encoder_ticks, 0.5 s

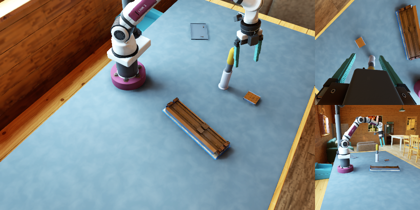R joints -21 34 73 -26 74 44, 485 167 229, 19 -1 -98, -65 -75 -12, 74. Camera 606 -670 946, -33 51 -80, 84 55 0
1808,2440,2874,1756,2894,2547,74

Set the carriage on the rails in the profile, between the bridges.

1889,2636,2745,1983,2866,2711,74
